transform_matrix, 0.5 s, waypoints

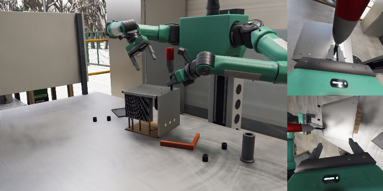R 509 -63 297, 1 58 -81, 37 -76 -54, 90. L 509 100 217, -2 -88 -48, -100 -1 8, 10. Camera 1343 864 438, -64 -73 -24, -75 67 -3
right matrix: 0.930 0.368 0.012 0.509 0.293 -0.758 0.583 -0.063 0.224 -0.539 -0.812 0.297; gripper: 0.090
left matrix: 0.077 -0.997 -0.025 0.509 -0.477 -0.015 -0.879 0.100 0.875 0.079 -0.477 0.217; gripper: 0.010

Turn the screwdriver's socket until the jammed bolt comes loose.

right matrix: 0.930 0.368 0.012 0.509 0.292 -0.758 0.583 -0.063 0.224 -0.539 -0.812 0.297
left matrix: 0.171 -0.975 0.142 0.510 -0.453 -0.206 -0.867 0.101 0.875 0.084 -0.477 0.216; gripper: 0.000
